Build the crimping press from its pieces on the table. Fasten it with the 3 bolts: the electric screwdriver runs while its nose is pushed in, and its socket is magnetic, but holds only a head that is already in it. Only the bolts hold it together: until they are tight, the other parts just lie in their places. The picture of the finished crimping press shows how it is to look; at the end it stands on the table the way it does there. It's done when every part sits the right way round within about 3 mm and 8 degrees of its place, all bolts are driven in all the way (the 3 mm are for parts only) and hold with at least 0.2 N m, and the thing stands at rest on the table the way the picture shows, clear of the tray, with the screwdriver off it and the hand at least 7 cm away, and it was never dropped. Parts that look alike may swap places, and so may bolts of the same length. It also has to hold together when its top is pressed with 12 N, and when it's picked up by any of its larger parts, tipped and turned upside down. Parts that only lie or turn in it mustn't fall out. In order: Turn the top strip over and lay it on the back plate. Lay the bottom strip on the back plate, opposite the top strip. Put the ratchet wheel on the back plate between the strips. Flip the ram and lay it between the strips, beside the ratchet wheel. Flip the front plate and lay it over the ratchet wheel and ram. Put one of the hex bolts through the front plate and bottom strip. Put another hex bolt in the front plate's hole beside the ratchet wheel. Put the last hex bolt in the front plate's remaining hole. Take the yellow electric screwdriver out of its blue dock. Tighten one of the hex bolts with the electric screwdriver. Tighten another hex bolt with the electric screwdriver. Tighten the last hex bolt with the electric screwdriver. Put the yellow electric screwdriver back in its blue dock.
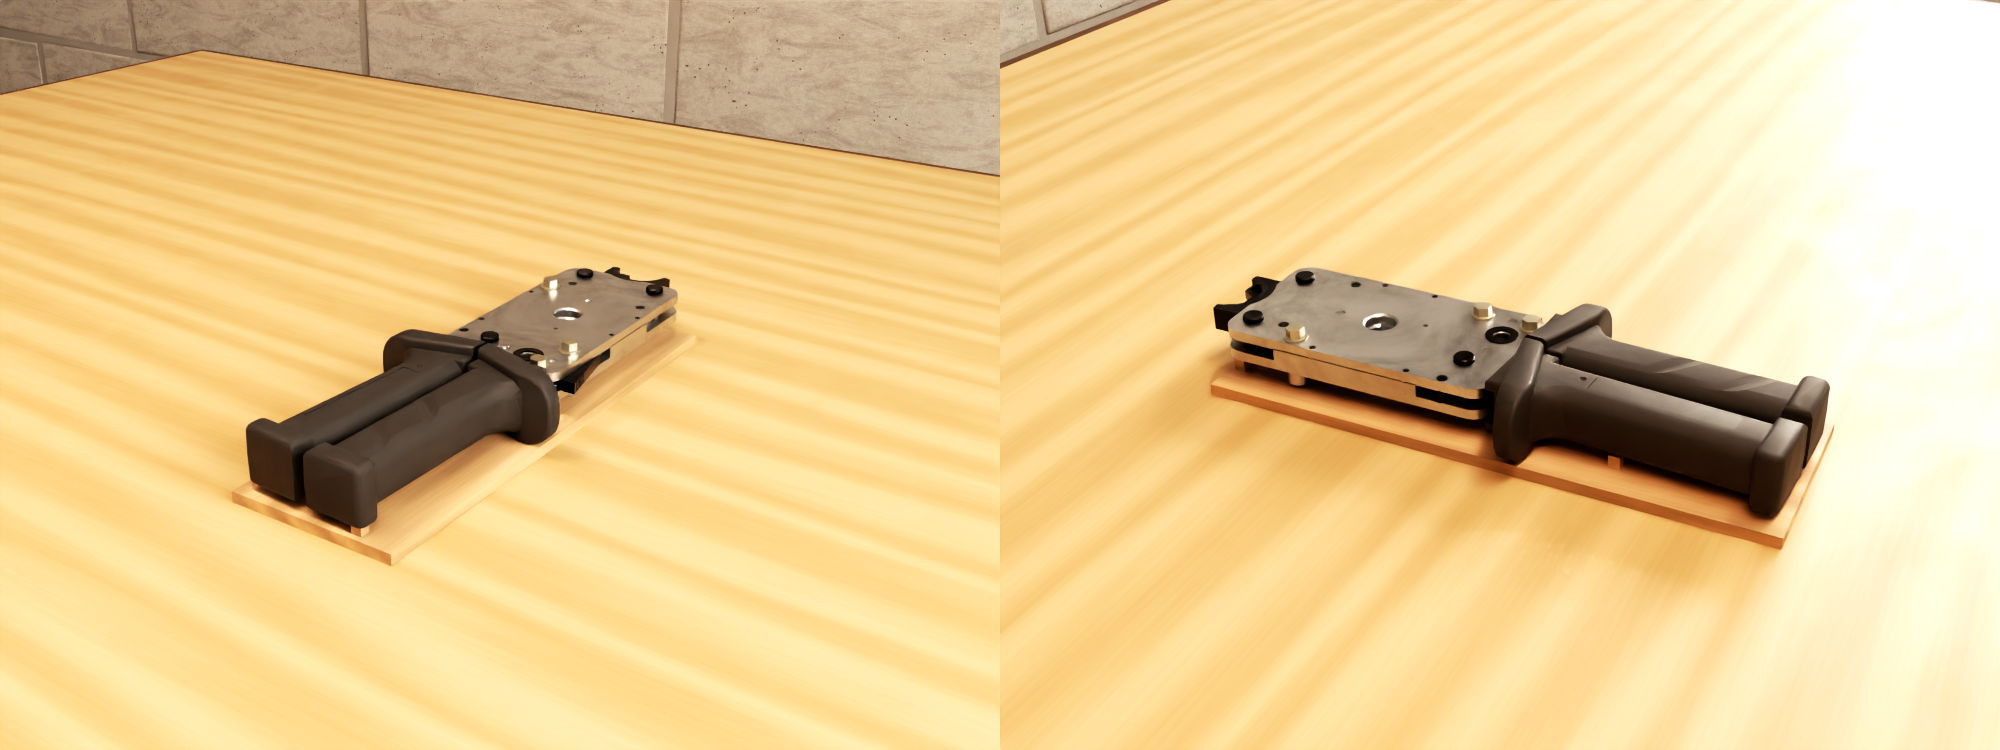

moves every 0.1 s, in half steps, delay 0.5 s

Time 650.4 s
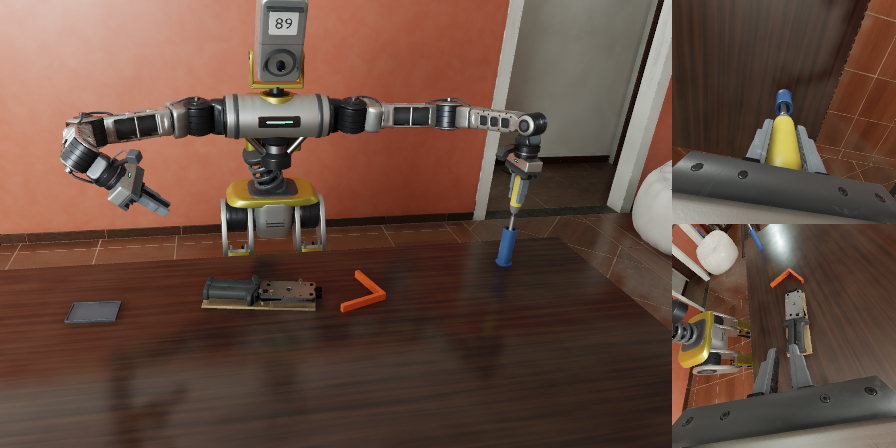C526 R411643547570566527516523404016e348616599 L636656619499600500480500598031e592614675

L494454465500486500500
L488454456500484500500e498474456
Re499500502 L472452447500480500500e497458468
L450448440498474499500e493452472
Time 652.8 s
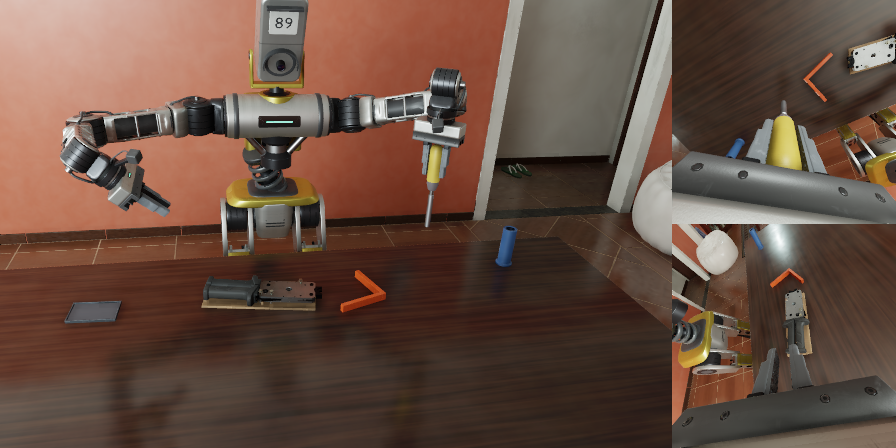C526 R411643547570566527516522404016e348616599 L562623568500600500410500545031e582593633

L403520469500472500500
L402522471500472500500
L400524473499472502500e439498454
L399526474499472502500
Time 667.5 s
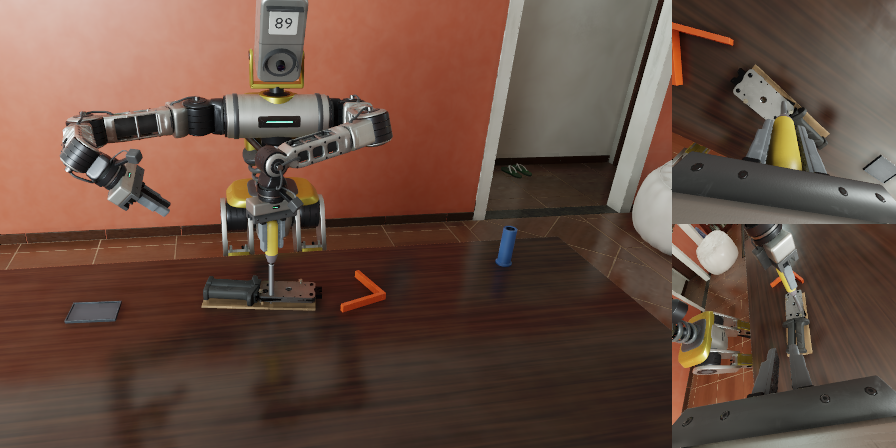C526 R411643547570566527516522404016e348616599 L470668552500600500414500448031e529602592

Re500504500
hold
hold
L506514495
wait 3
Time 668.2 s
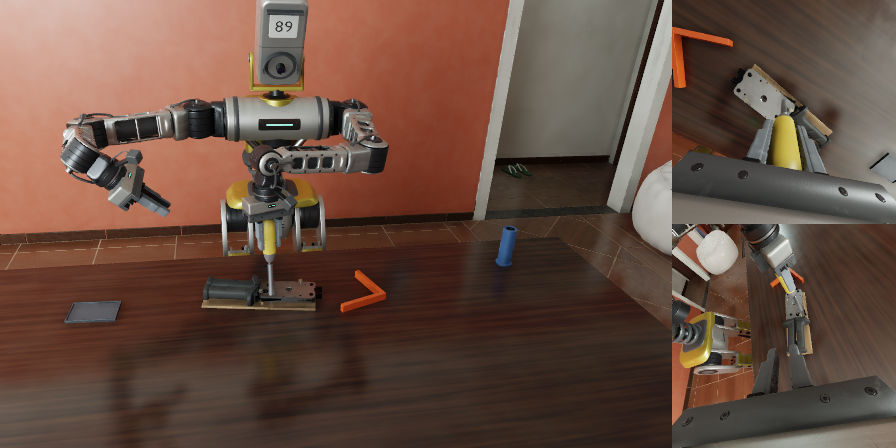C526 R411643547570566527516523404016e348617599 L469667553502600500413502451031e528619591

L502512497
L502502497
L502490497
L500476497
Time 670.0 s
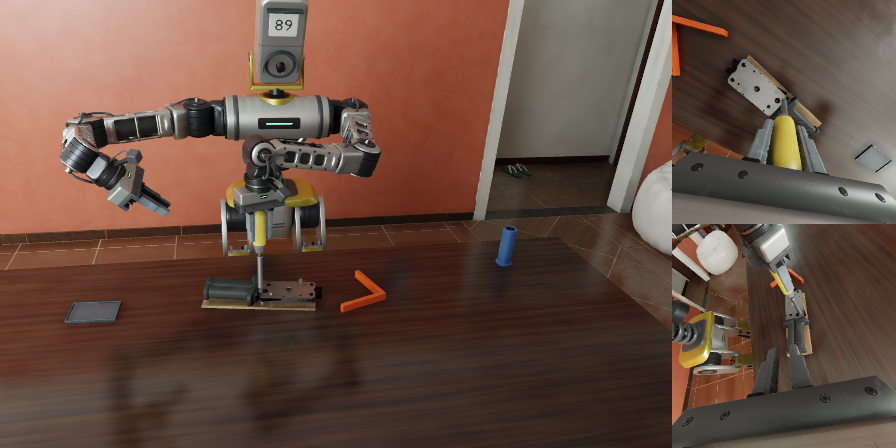C526 R411643547570566527516523404016e348616599 L463662552500600500414500448031e522621591

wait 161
L500500500
L503504500502500501500
L506506499503500502500
hold
hold
hold
hold
hold
hold
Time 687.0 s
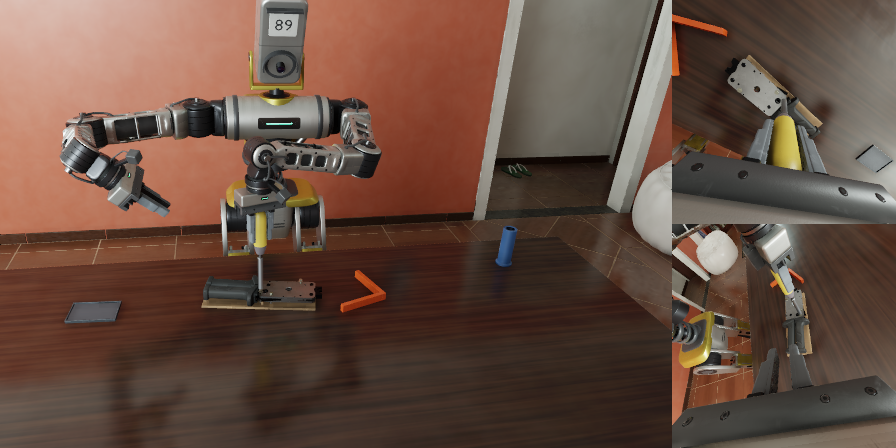C526 R411643547570566527516523404016e348617599 L463663552499600501414499449031e523622591

hold
L500500500
L500504500
L499510502
L499512502
L500514500
L500516500
hold
L501512498
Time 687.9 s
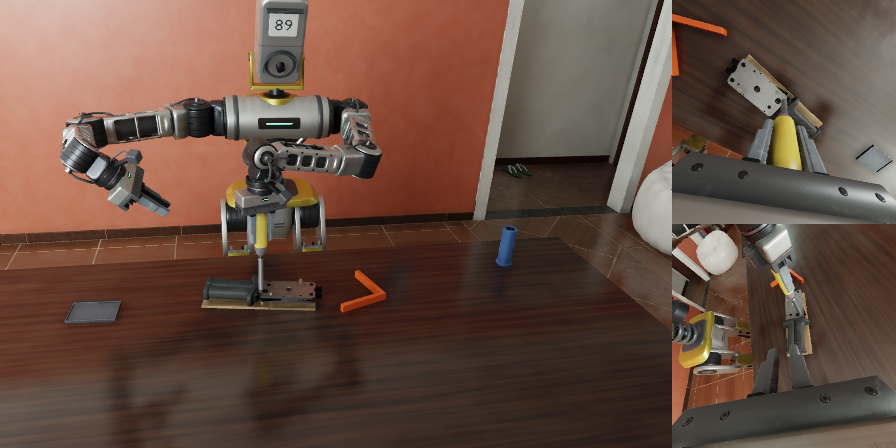C526 R411643547570566527516523404016e348617599 L463663552499600501414499448031e523622591

hold
L501512498
hold
L501512498
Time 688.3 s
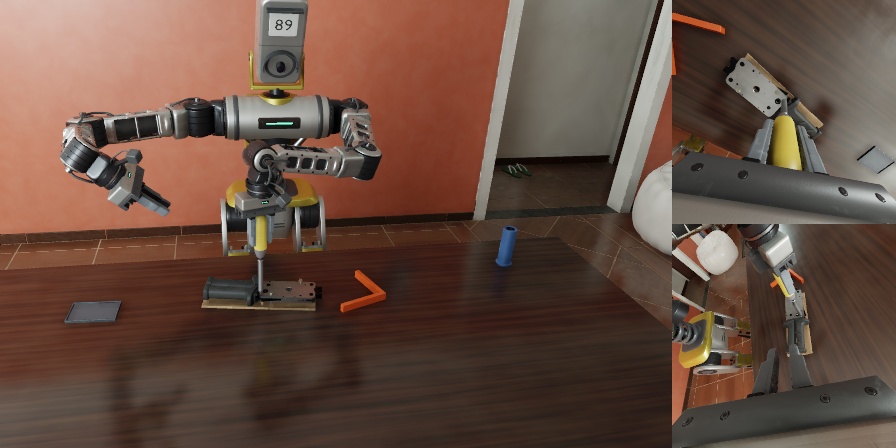C526 R411643547570566527516522404016e348616599 L463665553499600501414499449031e523624591

hold
L501512498
hold
L500512500
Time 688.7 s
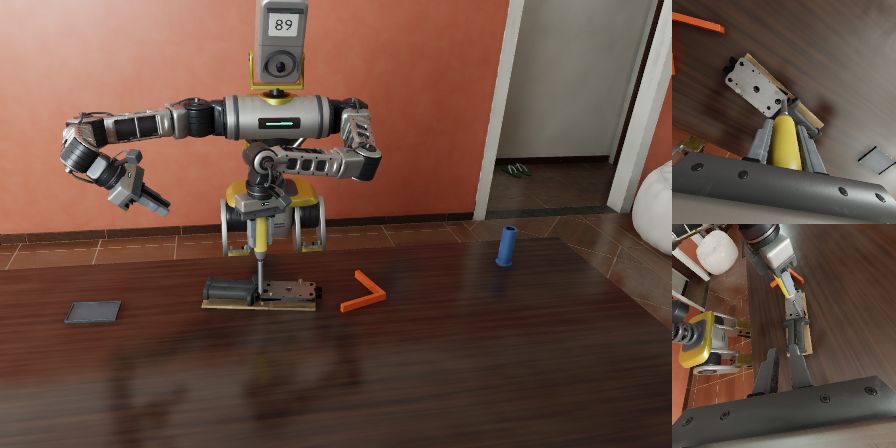C526 R411643547570566527516522404016e348617599 L463666553499600501414499449031e523624591

L500512500
L501514498
hold
L501514498
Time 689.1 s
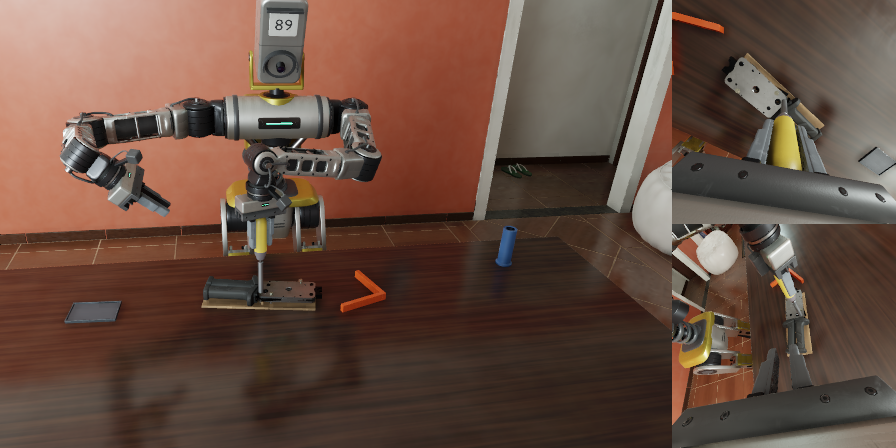C526 R411643547570566527516522404016e348617599 L463667553499600501414499449031e523624591

hold
hold
L501514498
hold
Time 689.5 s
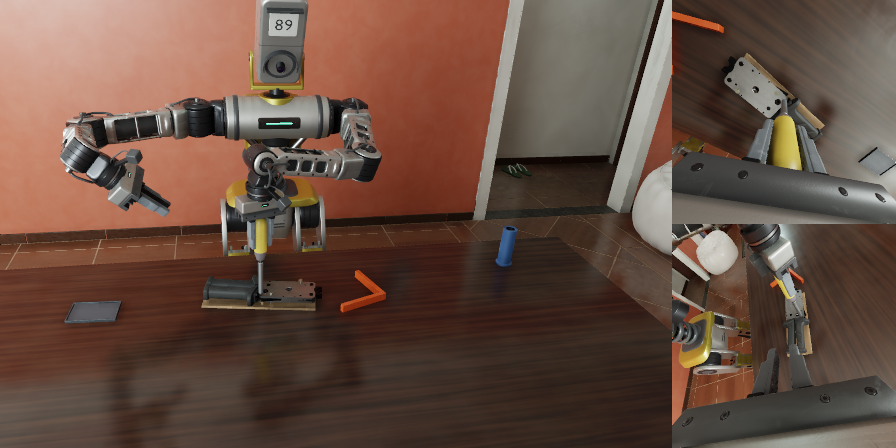C526 R411643547570566527516522404016e348616599 L463667553499600501414499449031e523625591

L501514498
hold
L500514500
hold
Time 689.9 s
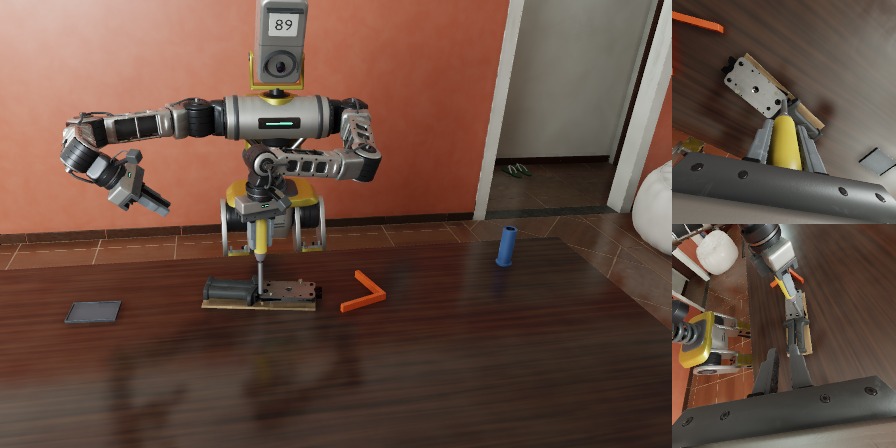C526 R411643547570566527516522404016e348617599 L463667553499600501414499449031e523625591

L501514498
L501514498
L501516498
hold
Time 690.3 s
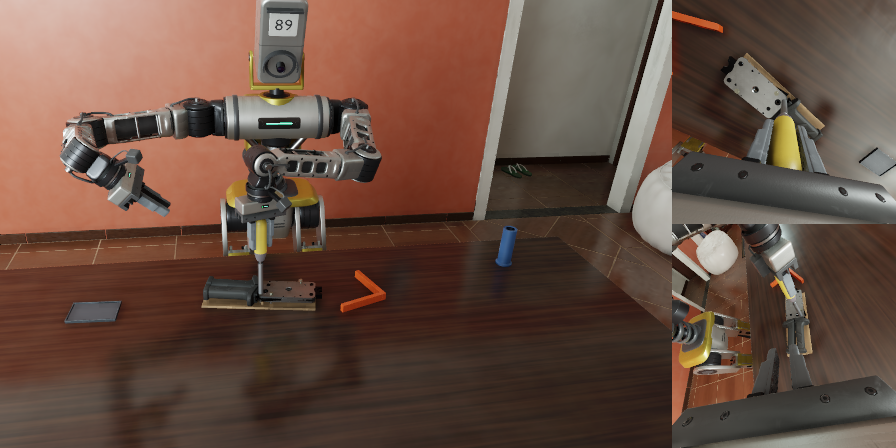C526 R411643547570566527516522404016e348617599 L463667553499600501414499449031e523625591

hold
hold
hold
L500516500
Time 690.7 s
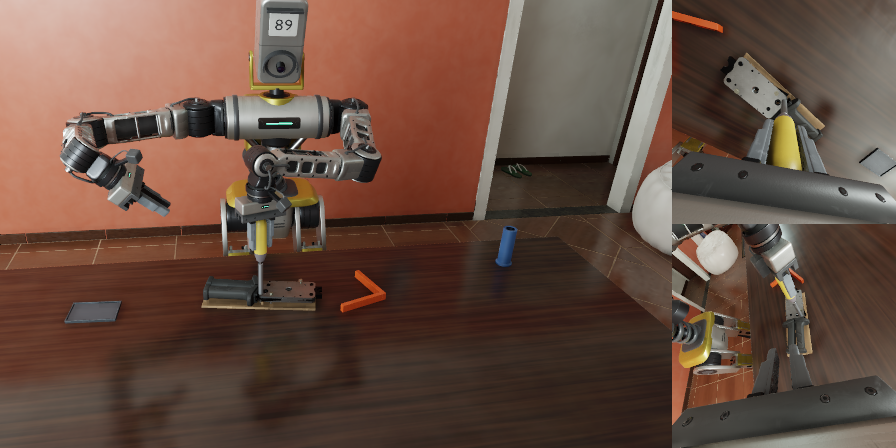C526 R411643547570566527516522404016e348617599 L463668553499600501414499449031e523625591

hold
hold
hold
L501514498
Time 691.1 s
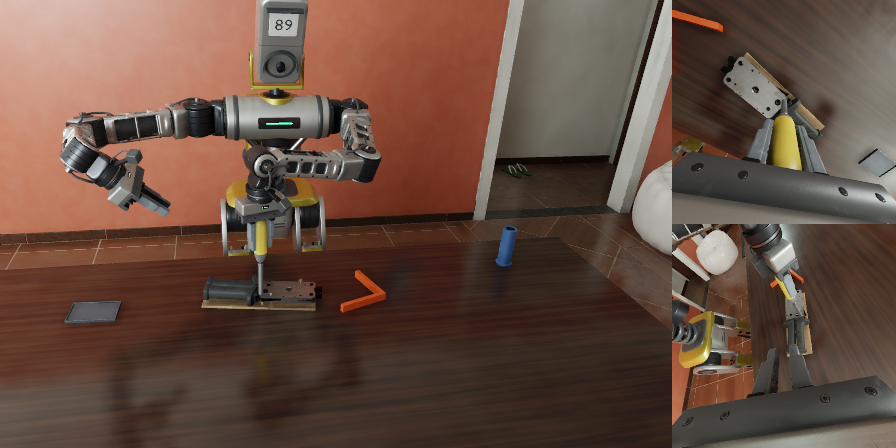C526 R411643547570566527516522404016e348617599 L463668553499600501414500448031e523625591

hold
hold
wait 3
Le442622531
hold
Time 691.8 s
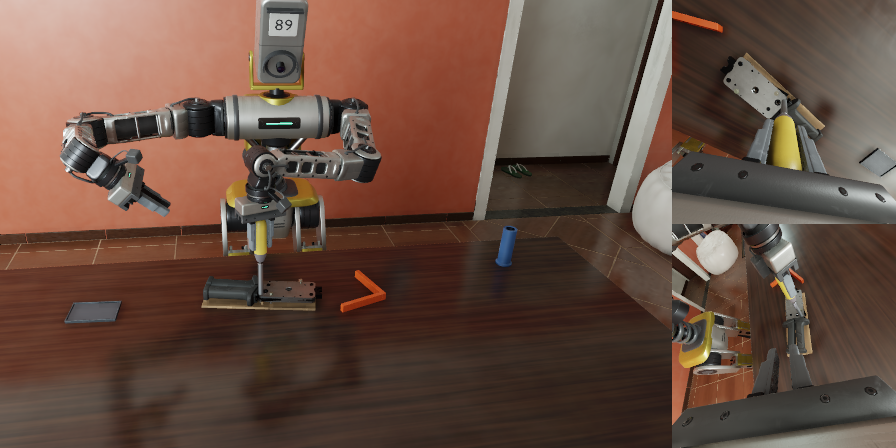C526 R411643547570566527516522404016e348617599 L463668553499600501414500449031e523625591

hold
hold
hold
hold
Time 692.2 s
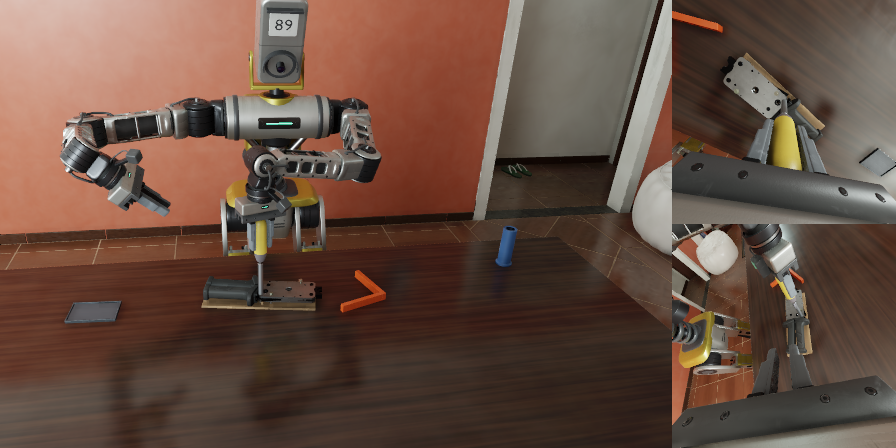C526 R411643547570566527516522404016e348617599 L463668553499600501414500449031e523625591

hold
hold
hold
hold
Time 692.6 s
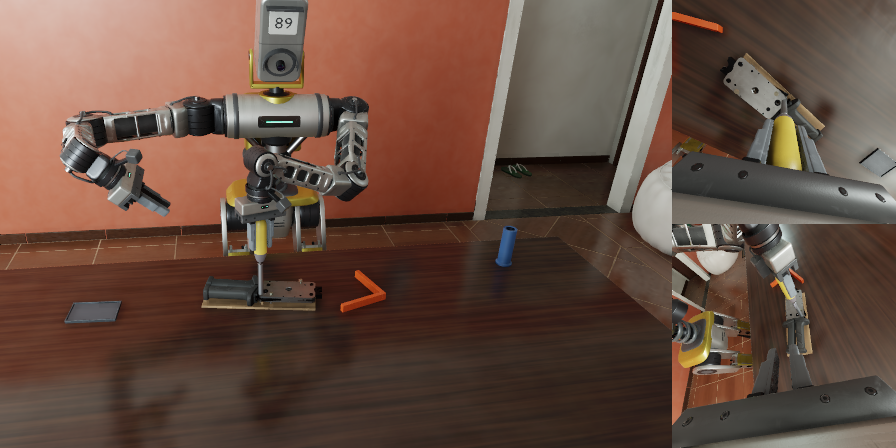C526 R411643547570566527516522404016e348616599 L463668553499600501414499449031e515639595

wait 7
L500512500
L500498500e507492498
L503480500500498500500e513476492
L508462503500492500500e521462488
L516446509500484500500e530452487
L533446522500474500500e549460492
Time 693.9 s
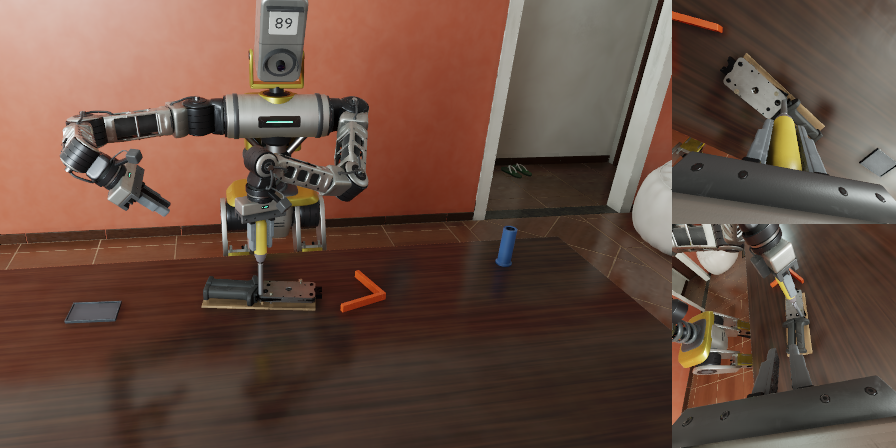C526 R411643547570566527516522404016e348616599 L463668553499600501414499449031e515639595

L555458534500466500500e571472499
L567474541500464500500e585480507
L569486545502464501500e589480515
L568504543503464500500e589484522
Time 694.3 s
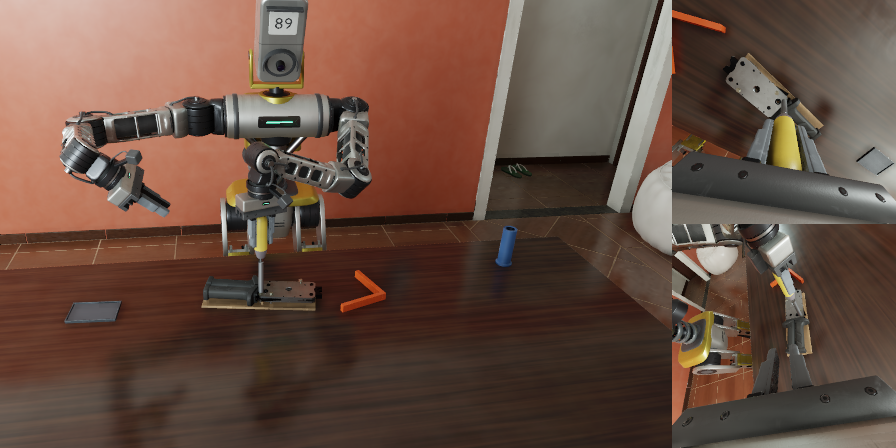C526 R411643547570566527516523404016e348616599 L464664553498600501416499446031e518635593

L564520538503464500500e584486525
L544532525500472500500e562490521
L519532512500484500500e535492514
L505520504
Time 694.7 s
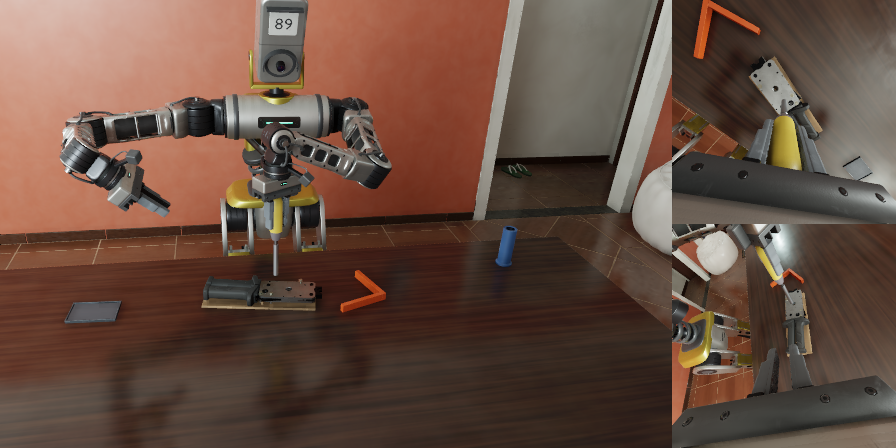C526 R411643547570566527516523404016e348616599 L474655559498600500430499429031e532629593

L501506498502498501500
hold
L500498500
hold
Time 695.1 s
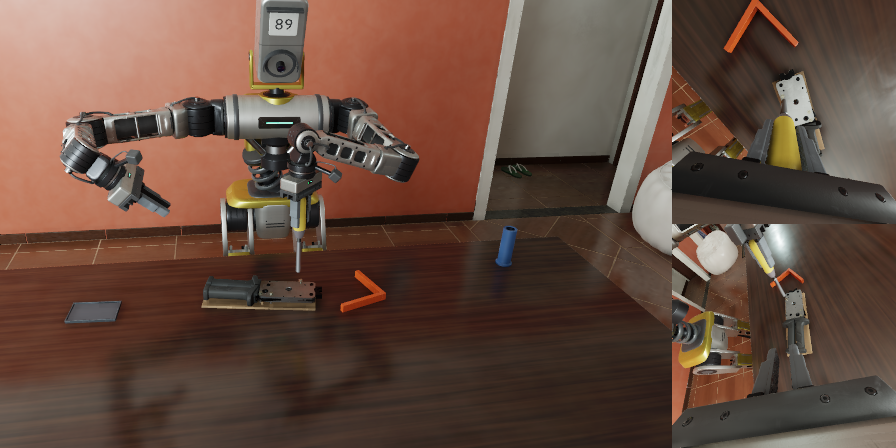C526 R411643547570566527516523404016e348616599 L487659567498600500449499414031e549626598

hold
hold
hold
hold
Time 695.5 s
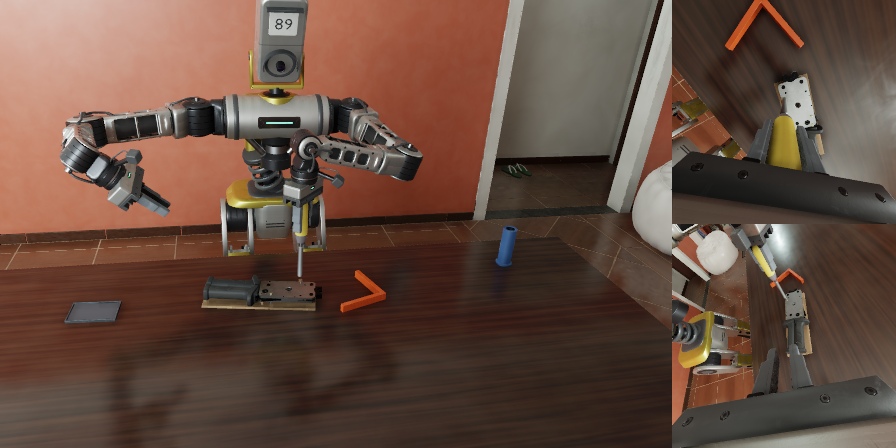C526 R411643547570566527516523404016e348616599 L487662567498600501452500412031e550625598

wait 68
L500500500
L500506500
L500512500
L500512500
L500512500
L500512500
L500514500
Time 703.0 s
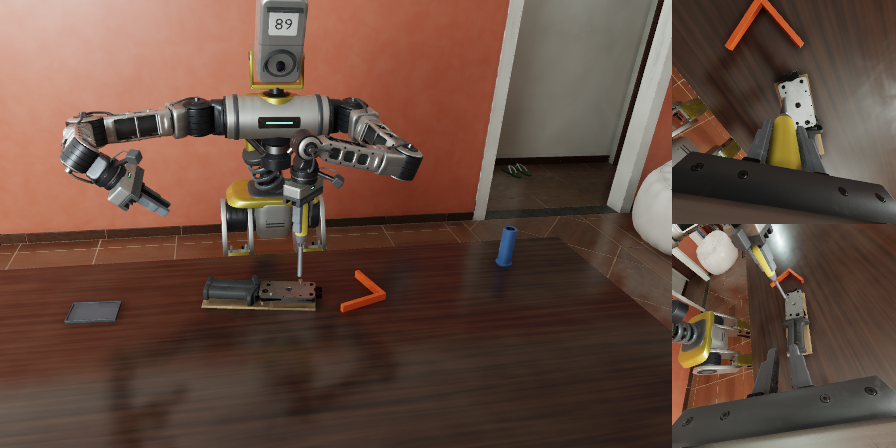C526 R411643547570566527516523404016e348616599 L487662567498600501452500412031e550626598

L500514500
L500512500
hold
hold
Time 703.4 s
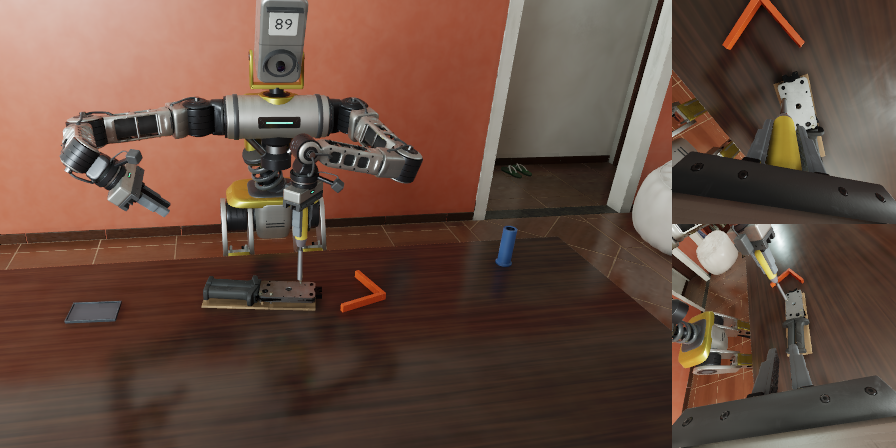C526 R411643547570566527516523404016e348616599 L487664567498600501452500412031e550627599

L498512496497500500500
hold
L498512499
hold
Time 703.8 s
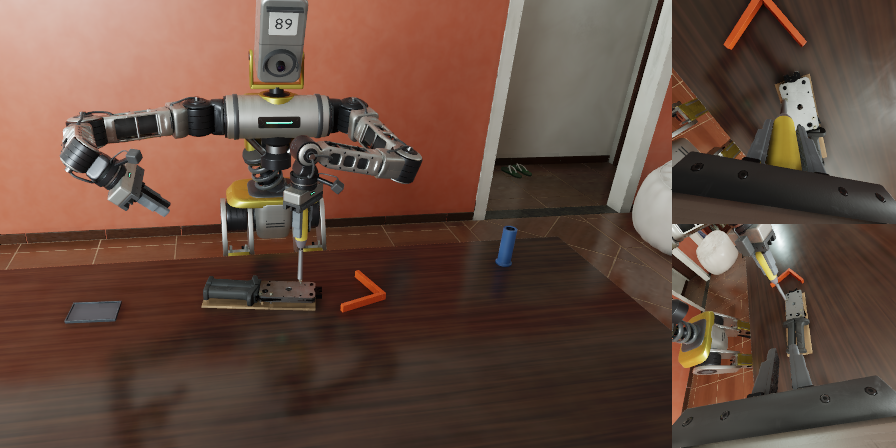C526 R411643547570566527516522404016e348616599 L487665567498600502452501412031e550628599

hold
L499510502
hold
L498510499
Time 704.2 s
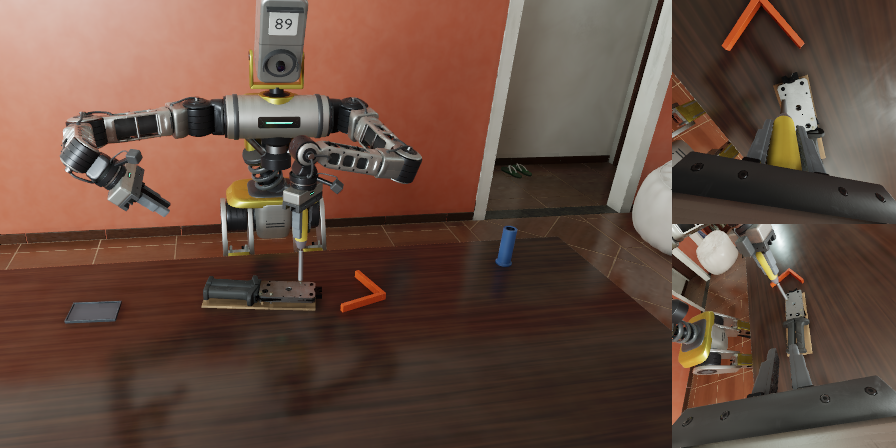C526 R411643547570566527516522404016e348616599 L487666567499600501452500412031e550627599

L498510499
L500512500
L499512502
hold
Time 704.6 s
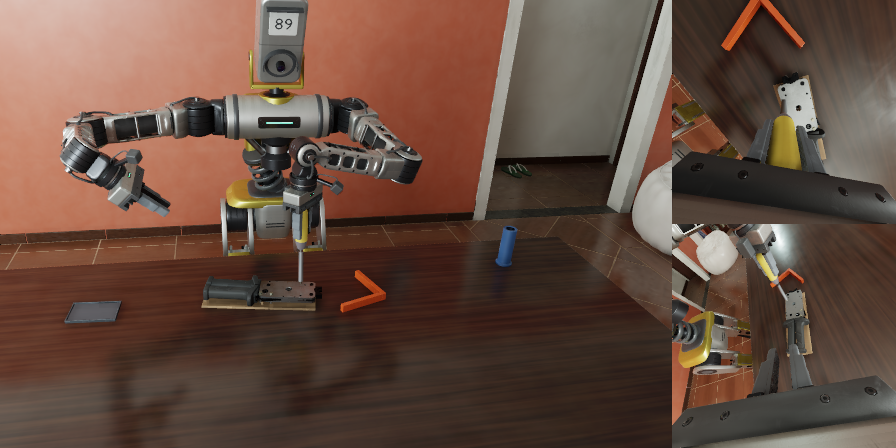C526 R411643547570566527516522404016e348616599 L487666567499600500452500412031e550628599

hold
L497512500
hold
L500512500
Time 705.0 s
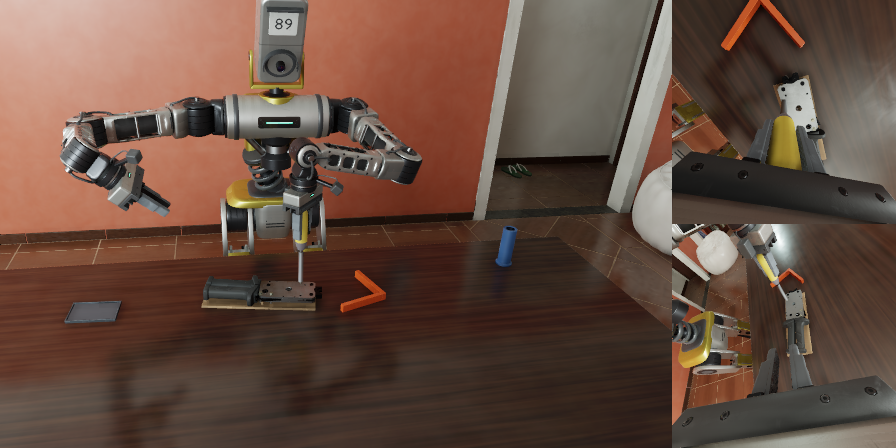C526 R411643547570566527516522404016e348616599 L487667567499600500452500412031e550628599

L500514500
hold
hold
hold
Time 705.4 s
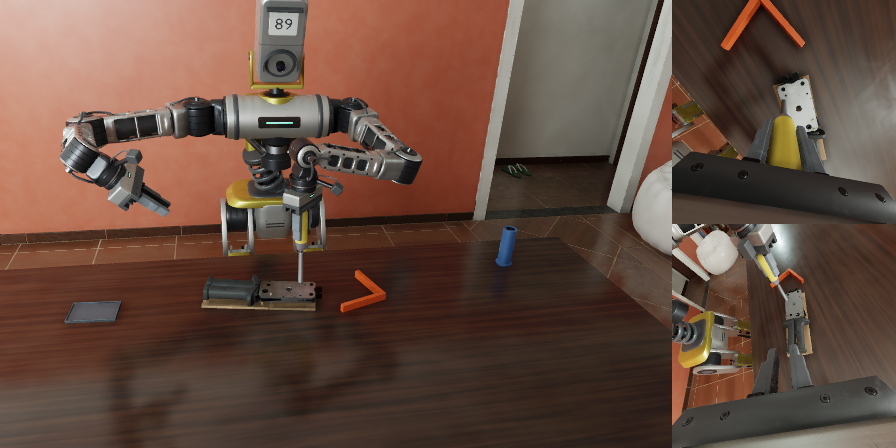C526 R411643547570566527516522404016e348616599 L487667567499600500452500412031e550628599

L497514500
hold
hold
hold
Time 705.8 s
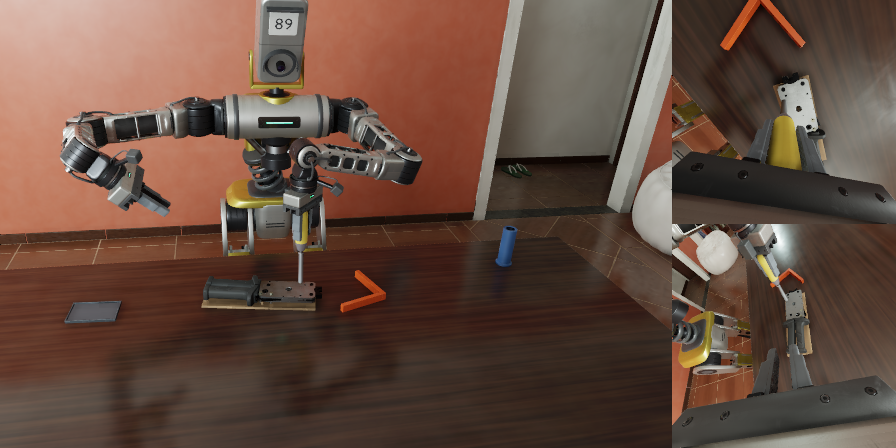C526 R411643547570566527516522404016e348616599 L487667567499600500452500412031e550628599

L500514500
hold
hold
hold
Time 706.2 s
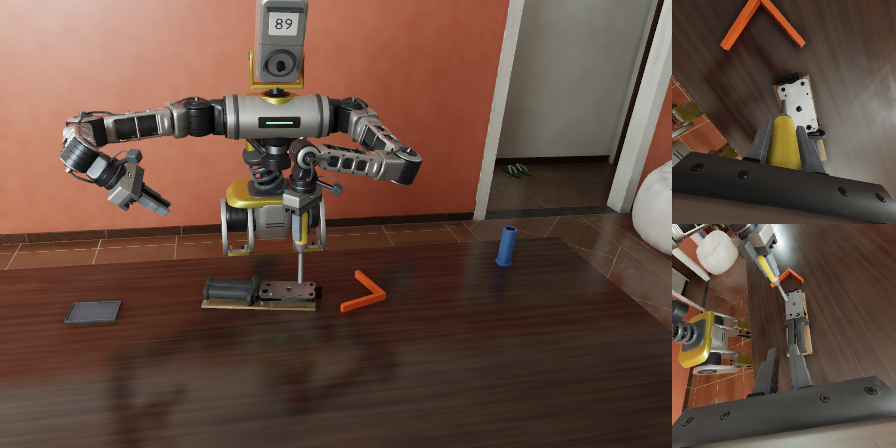C526 R411643547570566527516522404016e348616599 L487667567499600500452500412031e550628599

hold
L497512500
hold
hold
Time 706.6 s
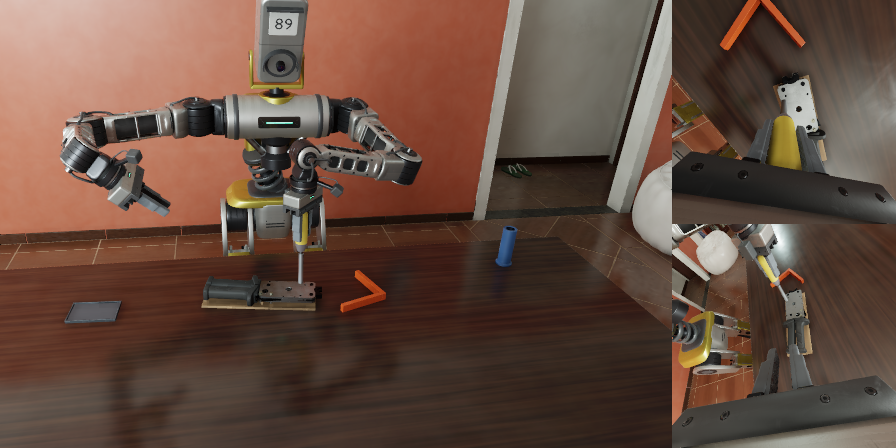C526 R411643547570566527516522404016e348616599 L487668567499600500452500412031e550629599

hold
hold
Le454616518
hold
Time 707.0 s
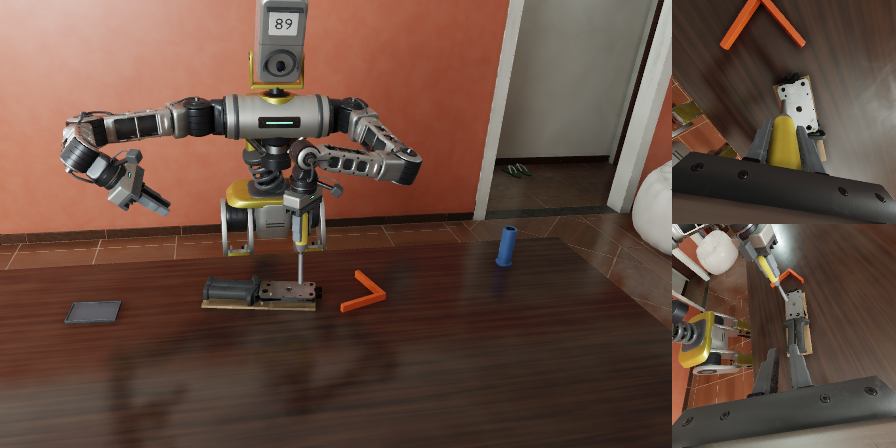C526 R411643547570566527516522404016e348616599 L487668567499600501453500412031e550629599

hold
hold
hold
hold
